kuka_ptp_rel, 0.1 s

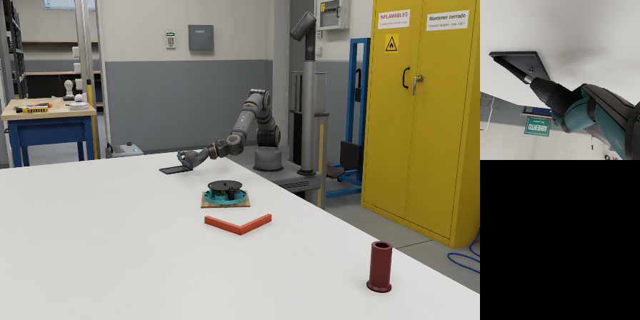R joints -51 36 -5 88 -89 59 -25, 566 247 79, 76 -58 28, 53 29 -80, 0, tips 13 38 101, 17 43 102, 4 32 100. Torso joints 311. Base. Camera 992 1836 448, -38 -89 -23, -92 39 -1

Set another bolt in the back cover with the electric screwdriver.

SET_thumb({thumb_x 0.8, thumb_y 0.0, thumb_z 1.0})
